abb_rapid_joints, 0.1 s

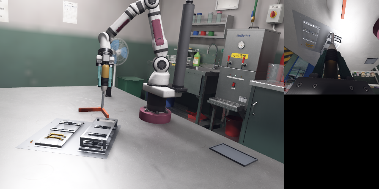R joints 32 9 130 22 64 -149, 289 -33 183, 19 49 -85, -95 31 -3, 33. Camera 711 862 376, -57 -79 -22, -82 56 10
MoveAbsJ [32.3,9.3,129.8,22.0,63.6,-149.3], vmax, fine, tool0;
g_MoveTo 32.8;

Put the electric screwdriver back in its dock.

MoveAbsJ [42.0,7.4,129.5,17.1,68.0,-151.5], vmax, fine, tool0;
g_MoveTo 0.5;
